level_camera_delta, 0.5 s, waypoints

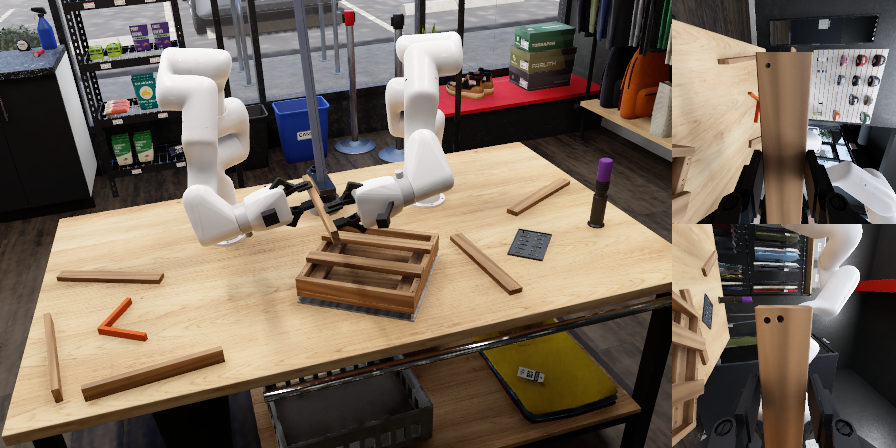R -118 682 1369, 95 -19 25, -18 -98 -5, 44. L -38 674 1246, -95 20 -26, -19 -98 -6, 37. Camera 946, -3 49 87, 100 6 0

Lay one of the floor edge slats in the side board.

R498501499500500500512 L501499498500500500464
